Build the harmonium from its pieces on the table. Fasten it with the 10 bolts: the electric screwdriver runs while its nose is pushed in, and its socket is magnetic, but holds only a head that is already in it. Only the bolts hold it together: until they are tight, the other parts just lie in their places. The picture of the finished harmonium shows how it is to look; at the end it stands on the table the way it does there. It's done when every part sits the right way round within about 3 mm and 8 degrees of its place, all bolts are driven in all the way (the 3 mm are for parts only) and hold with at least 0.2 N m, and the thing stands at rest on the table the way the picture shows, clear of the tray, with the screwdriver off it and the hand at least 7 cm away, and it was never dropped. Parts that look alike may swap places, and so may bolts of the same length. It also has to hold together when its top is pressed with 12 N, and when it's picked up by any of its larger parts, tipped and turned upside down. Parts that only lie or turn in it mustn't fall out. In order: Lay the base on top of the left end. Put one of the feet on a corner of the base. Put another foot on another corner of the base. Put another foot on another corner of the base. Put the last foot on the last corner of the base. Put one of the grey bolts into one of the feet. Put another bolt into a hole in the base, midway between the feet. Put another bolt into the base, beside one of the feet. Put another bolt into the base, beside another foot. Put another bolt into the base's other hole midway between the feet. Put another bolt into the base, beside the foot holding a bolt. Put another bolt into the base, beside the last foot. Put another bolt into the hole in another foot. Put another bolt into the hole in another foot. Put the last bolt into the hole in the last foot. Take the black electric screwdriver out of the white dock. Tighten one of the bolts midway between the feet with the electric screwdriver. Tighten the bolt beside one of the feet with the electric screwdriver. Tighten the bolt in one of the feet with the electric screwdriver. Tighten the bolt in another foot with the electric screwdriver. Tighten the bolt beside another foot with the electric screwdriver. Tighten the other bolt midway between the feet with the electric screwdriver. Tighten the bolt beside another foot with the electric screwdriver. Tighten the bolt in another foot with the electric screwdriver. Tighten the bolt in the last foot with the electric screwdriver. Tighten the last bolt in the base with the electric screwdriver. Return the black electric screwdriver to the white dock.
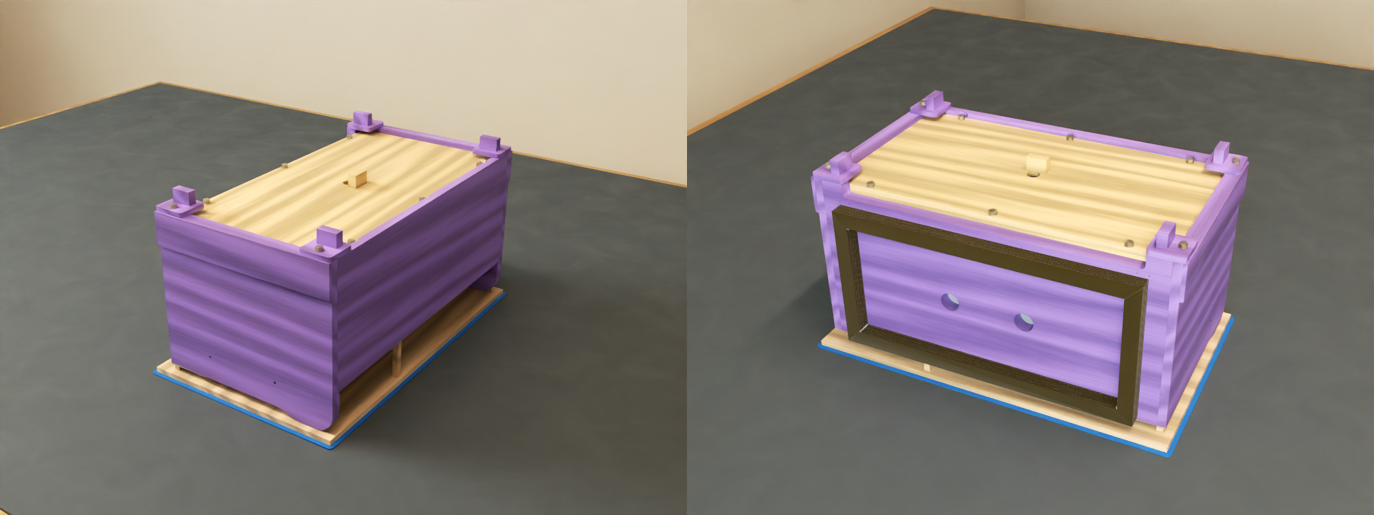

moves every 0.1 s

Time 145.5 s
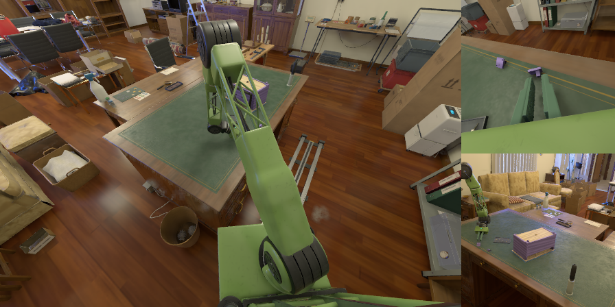C550 R533681440590542514514503401015e492542397 E495550

R511509502
R510507501
R509506501
R508504501
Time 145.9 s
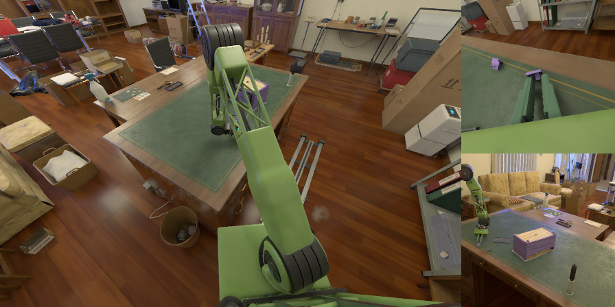C550 R537684441590542514513503401015e494544400 E495550

R506504500
R506503500
R505503501
R503503500
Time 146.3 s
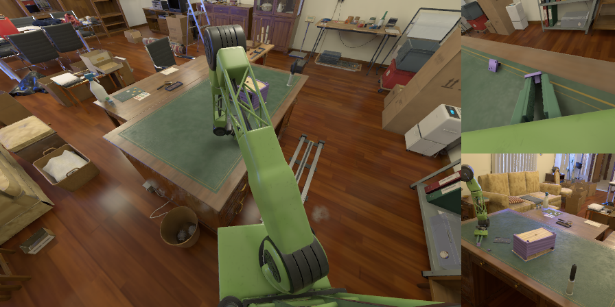C550 R539685441590542514513503401015e496546401 E495550

R501502500
hold
R500500500500500500485
hold
